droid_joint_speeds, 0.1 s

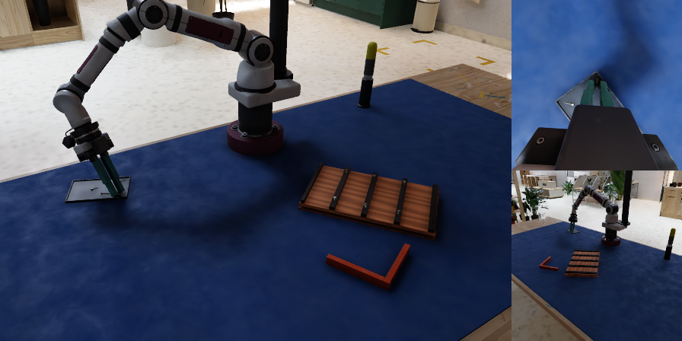R joints 95 60 75 7 73 -157, 64 -444 18, 43 20 -88, 42 -91 0, 10. Camera 1036 -634 653, -72 45 -53, 52 85 1

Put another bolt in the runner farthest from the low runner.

[0.00, 0.00, 0.00, 0.00, 0.00, 0.00, 1.00]
